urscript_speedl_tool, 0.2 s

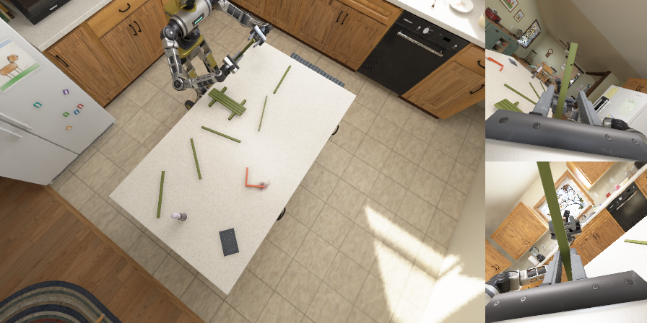R 25 1081 1092, 65 -14 74, 69 51 -51, 17. L 99 1028 1141, -47 -23 -85, -69 -50 52, 44. Base. Camera 1364, 3 95 30, 100 -4 0

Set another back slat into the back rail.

speedl(in_tool([0.000, 0.000, 0.000, 0.00, 0.00, 0.00]), a=5) # right
rq_move(255) # right
speedl(in_tool([0.004, 0.001, -0.003, 0.00, 0.00, 0.00]), a=5) # left
rq_move(154) # left
set_base([0.000, 0.000, 0.00])
